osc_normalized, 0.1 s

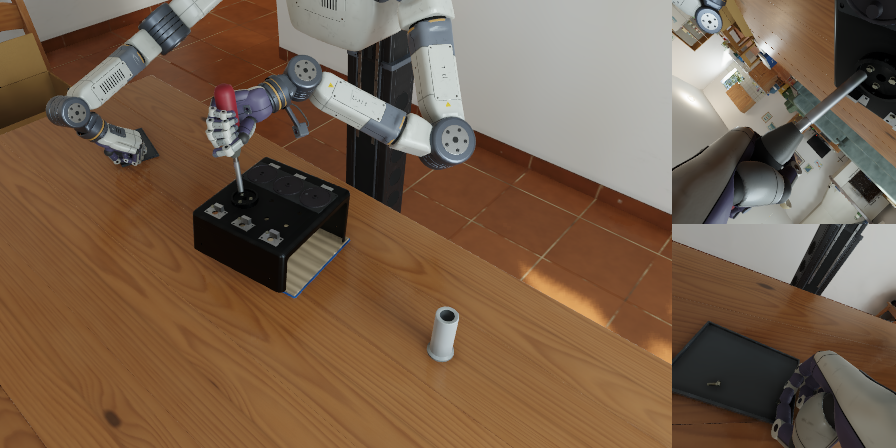R 549 -274 758, -2 -17 -98, -90 43 -5, 0, tips 18 38 106, 19 52 107, 7 44 67, -10 41 60, -21 40 54. L 596 198 1042, 86 50 -6, -48 85 20, 0, tips 37 -65 102, 20 -35 73, 5 -33 72, -9 -28 69, -21 -28 67. Base. Camera 1078 919 1611, -55 -50 -66, -67 74 0

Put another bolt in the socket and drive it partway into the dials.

[0.000, 0.000, 0.006, 0.000, 0.000, 0.000, 1.00, 0.001, 0.011, -0.005, 0.000, 0.000, 0.000, 0.001, 0.007, -0.015, 0.001, 0.005, -0.010, 0.000, 0.001, -0.008, 0.000, 0.000, 0.000, 0.000, 0.000, 0.000, 1.00, 0.000, 0.000, 0.000, 0.000, 0.000, 0.000, 0.000, 0.000, 0.000, 0.000, 0.000, 0.000, 0.000, 0.000, 0.000, 0.000, 0.000, 0.000]
